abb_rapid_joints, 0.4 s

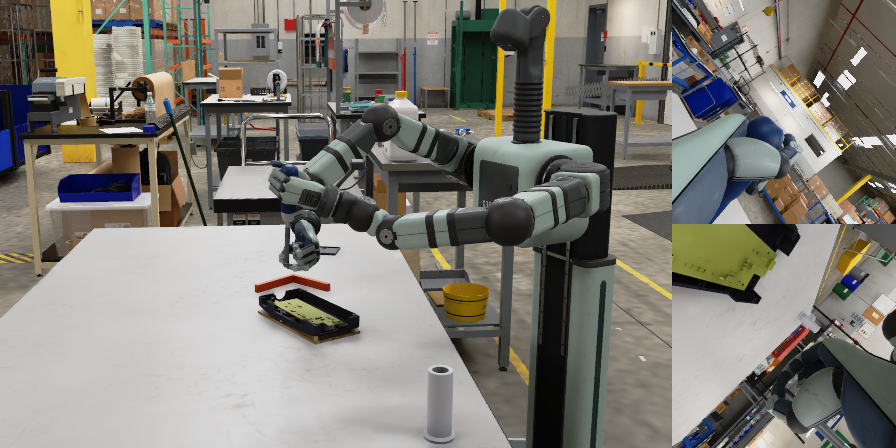R joints 119 -8 -5 73 -54 9 -121, 666 13 152, 89 32 -32, -40 88 -25, 0, tips 15 33 91, 16 43 91, 5 38 52, -8 37 47. L joints 86 27 82 81 -35 26 -3, 691 11 355, 39 -83 40, -89 -45 -8, 0, tips 30 -52 87, 16 -30 66, 5 -28 63, -7 -23 60. Torso joints 625. Base. Camera 1260 1479 589, -43 -88 -22, -90 44 -1
T_ROB_R: MoveAbsJ [119.3,-7.9,-5.3,73.1,-54.1,9.0,-121.0], vmax, fine, tool0;
T_ROB_R: g_MoveTo 0.0;
T_ROB_R: Set_thumb [15.1,32.9,90.6];
T_ROB_R: Set_index [15.9,43.0,91.4];
T_ROB_R: Set_middle [5.4,38.4,52.4];
T_ROB_R: Set_ring [-8.5,36.7,46.7];
T_ROB_L: MoveAbsJ [86.4,26.9,82.3,81.1,-34.6,26.3,-2.8], vmax, fine, tool0;
T_ROB_L: g_MoveTo 0.0;
T_ROB_L: Set_thumb [30.4,-52.3,87.0];
T_ROB_L: Set_index [16.5,-29.8,65.6];
T_ROB_L: Set_middle [4.6,-27.7,63.4];
T_ROB_L: Set_ring [-7.1,-23.4,59.7];
Set_torso [624.5];
Set_base [0.0,0.0,0.0];

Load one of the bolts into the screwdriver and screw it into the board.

T_ROB_R: MoveAbsJ [119.1,-7.9,-5.5,72.5,-54.8,8.3,-120.6], vmax, fine, tool0;
T_ROB_R: g_MoveTo 0.5;
T_ROB_R: Set_thumb [15.1,42.9,83.7];
T_ROB_R: Set_index [18.3,34.0,85.5];
T_ROB_R: Set_middle [5.4,37.8,52.9];
T_ROB_R: Set_ring [-8.5,36.6,46.7];
T_ROB_L: MoveAbsJ [86.4,27.0,82.4,81.5,-34.7,26.6,-2.8], vmax, fine, tool0;
T_ROB_L: Set_thumb [28.5,-63.1,80.2];
T_ROB_L: Set_index [16.7,-36.7,42.5];
T_ROB_L: Set_middle [5.3,-35.6,41.0];
T_ROB_L: Set_ring [-9.1,-35.5,37.7];
Set_base [0.0,0.1,0.0];
